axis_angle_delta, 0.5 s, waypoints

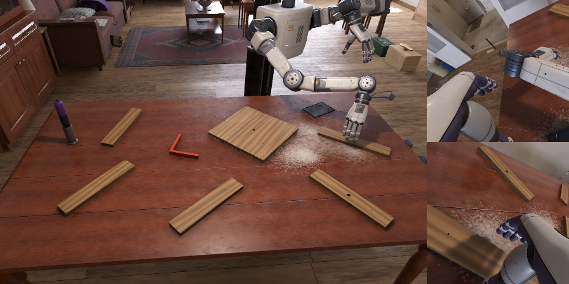R 721 -156 50, 7 3 -100, 41 -91 0, 84, tips 15 -3 125, 21 96 126, 4 96 125, -12 97 122, -28 97 106. L 515 -6 315, 0 0 -100, -100 0 0, 96, tips 15 12 123, 21 -106 124, 4 -106 125, -13 -107 122, -28 -104 102. Base. Camera 1258 -1294 856, -65 44 -62, 56 83 0

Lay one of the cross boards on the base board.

right position: 0.1 0.1 -0.6; rotation: 0.19 -0.89 0.41 0.3; gripper: 8.4; thumb: 0.1 0.1 -0.1; index: 0.0 0.0 0.0; middle: 0.0 0.0 0.0; ring: 0.0 0.0 0.0; little: 0.0 0.1 0.0
left position: 0.0 0.0 0.0
base: 0.0 0.0 0.0
